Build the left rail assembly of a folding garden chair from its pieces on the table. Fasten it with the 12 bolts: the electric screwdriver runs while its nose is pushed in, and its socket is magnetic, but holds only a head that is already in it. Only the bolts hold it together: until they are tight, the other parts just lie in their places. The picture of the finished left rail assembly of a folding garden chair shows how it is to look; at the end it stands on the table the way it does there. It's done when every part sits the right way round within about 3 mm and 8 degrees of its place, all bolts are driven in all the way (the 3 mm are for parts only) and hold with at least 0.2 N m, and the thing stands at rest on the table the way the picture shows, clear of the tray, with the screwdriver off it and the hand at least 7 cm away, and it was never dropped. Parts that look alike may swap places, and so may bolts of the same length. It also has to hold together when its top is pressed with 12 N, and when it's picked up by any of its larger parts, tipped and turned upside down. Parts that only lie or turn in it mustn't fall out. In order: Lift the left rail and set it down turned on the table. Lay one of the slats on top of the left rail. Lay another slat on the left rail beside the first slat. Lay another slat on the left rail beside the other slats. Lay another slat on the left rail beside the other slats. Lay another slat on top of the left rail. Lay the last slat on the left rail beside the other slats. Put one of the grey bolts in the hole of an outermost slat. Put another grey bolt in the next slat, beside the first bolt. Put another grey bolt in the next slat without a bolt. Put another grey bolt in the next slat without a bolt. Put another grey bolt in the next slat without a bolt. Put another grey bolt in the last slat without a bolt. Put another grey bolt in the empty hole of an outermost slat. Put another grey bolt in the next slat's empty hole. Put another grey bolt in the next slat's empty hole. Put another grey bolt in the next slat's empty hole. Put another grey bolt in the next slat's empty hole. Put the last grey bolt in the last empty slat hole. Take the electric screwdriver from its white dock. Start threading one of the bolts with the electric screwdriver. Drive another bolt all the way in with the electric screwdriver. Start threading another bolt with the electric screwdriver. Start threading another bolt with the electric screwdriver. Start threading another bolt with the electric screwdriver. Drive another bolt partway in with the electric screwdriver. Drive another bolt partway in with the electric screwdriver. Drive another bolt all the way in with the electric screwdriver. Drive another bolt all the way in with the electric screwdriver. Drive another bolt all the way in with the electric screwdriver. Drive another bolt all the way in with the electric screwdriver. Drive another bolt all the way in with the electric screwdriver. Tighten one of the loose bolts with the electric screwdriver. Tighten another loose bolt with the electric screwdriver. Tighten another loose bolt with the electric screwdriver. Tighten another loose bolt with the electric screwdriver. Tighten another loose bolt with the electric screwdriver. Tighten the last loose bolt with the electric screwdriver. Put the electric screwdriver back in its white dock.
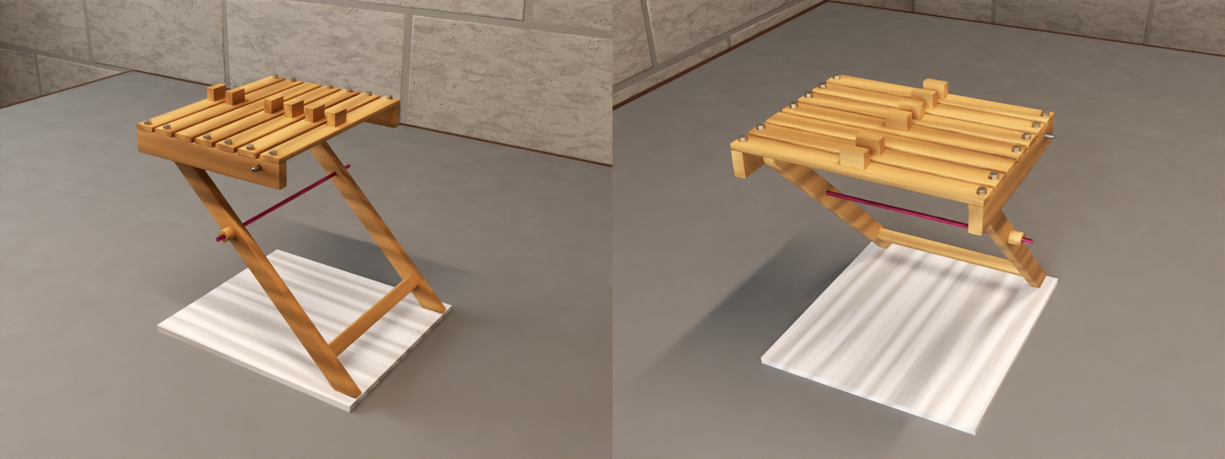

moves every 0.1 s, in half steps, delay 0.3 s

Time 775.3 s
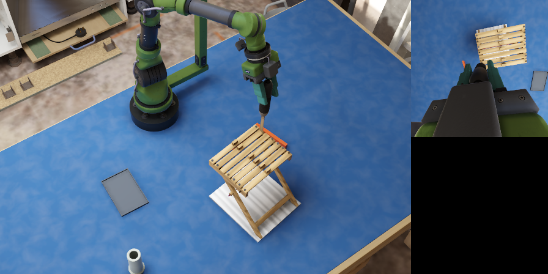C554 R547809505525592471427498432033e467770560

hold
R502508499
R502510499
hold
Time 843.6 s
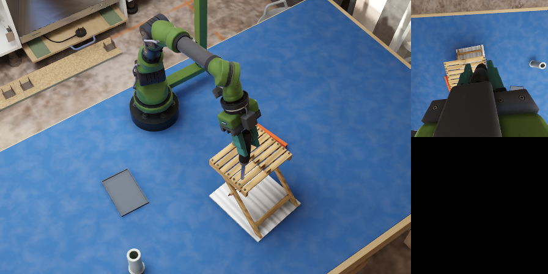C554 R531806460526592471427499432033e472776536

hold
hold
hold
hold
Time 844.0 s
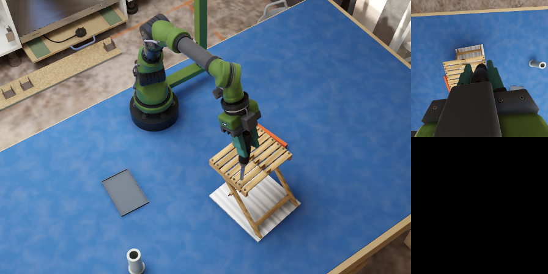C554 R532807460526592471427499432033e472776536

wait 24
R499500498
R497502497
R495504493
R495504493
R495502493
R496502495
R497502497
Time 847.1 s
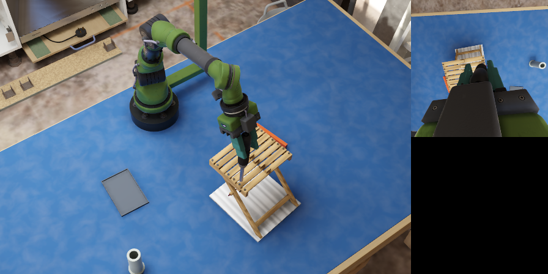C554 R531808459526592471427499432033e472776536

R497504499
hold
R500502500
R500502500
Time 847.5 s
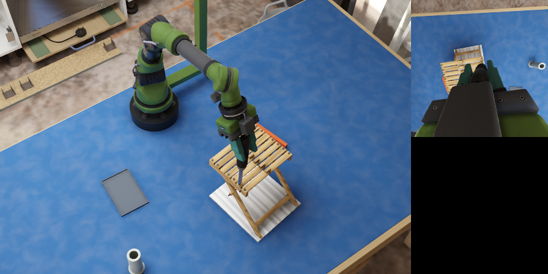C554 R530809458526592471427499432033e471776535

R500504500
R500504500
R500504500
R500506500
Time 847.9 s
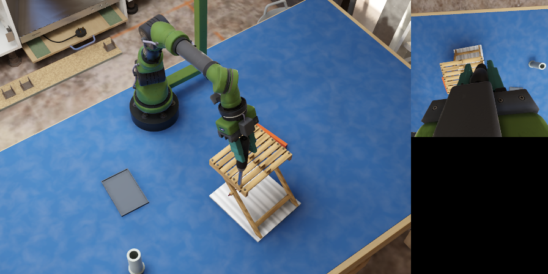C554 R530809458526592471427499432033e471776535

R500508500
R500508500
R500510500
hold
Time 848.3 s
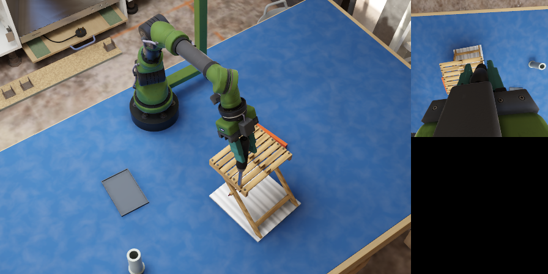C554 R530810458526592471427499432033e471776536

hold
R500510500
hold
hold
